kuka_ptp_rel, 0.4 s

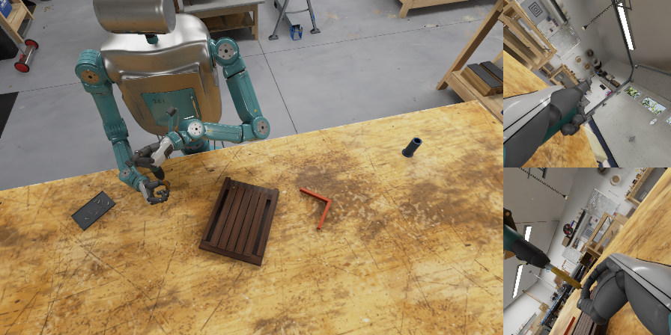R joints 9 12 -19 99 114 -29 -2, 485 -24 140, 7 97 21, 100 -7 -1, 0, tips 18 38 106, 19 51 108, 7 45 63. L joints 50 19 -51 122 7 -36 129, 487 -93 360, 6 -99 11, -100 -7 -4, 0, tips 65 -95 80, 21 -32 69, 5 -29 66. Torso joints 254. Base. Camera 965 223 961, -54 6 -84, 14 99 -3

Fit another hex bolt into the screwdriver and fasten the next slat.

R: PTP_REL {A1 -0.25, A2 -0.31, A3 0.28, A4 -0.34, A5 0.25, A6 -0.45, A7 -0.66}
R: SET_thumb({thumb_x 0.1, thumb_y -1.1, thumb_z 0.0})
R: SET_middle({middle_x 0.0, middle_y -0.9, middle_z 2.4})
